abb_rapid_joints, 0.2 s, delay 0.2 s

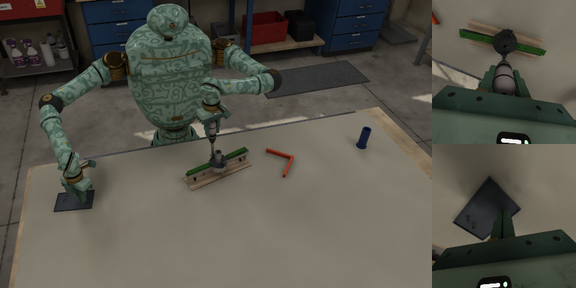R joints 80 65 -82 82 -125 91 -149, 515 -458 36, 1 0 -100, 65 76 0, 2. L joints 99 30 -78 111 137 -127 -39, 448 98 209, 0 2 -100, 26 -97 -2, 36. Torso joints 252. Base. Camera 1556 -194 1159, -72 20 -66, 27 96 0
T_ROB_R: MoveAbsJ [79.8,65.0,-82.5,82.0,-124.6,91.3,-149.4], vmax, fine, tool0;
T_ROB_R: g_MoveTo 1.5;
T_ROB_L: MoveAbsJ [98.9,29.5,-78.2,111.0,136.8,-126.8,-38.7], vmax, fine, tool0;
T_ROB_L: g_MoveTo 36.0;
Set_torso [251.6];
Set_base [0.0,0.0,0.0];

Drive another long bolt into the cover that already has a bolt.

T_ROB_R: MoveAbsJ [81.2,65.5,-82.5,83.0,-125.0,93.4,-149.9], vmax, fine, tool0;
T_ROB_R: g_MoveTo 0.3;
T_ROB_L: MoveAbsJ [98.2,29.7,-77.9,111.1,136.2,-126.5,-39.1], vmax, fine, tool0;
T_ROB_L: g_MoveTo 26.3;
